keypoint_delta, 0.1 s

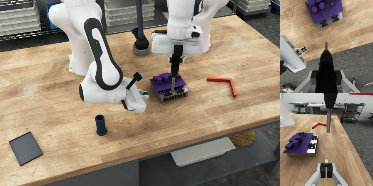R 24 777 832, 90 31 30, 32 -3 -95, 3. L 147 615 867, 0 100 -10, 100 0 -4, 34. Camera 917, 0 68 74, 100 0 0

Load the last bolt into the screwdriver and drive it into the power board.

R544525513505473505508474496 L500499500466500501533500499
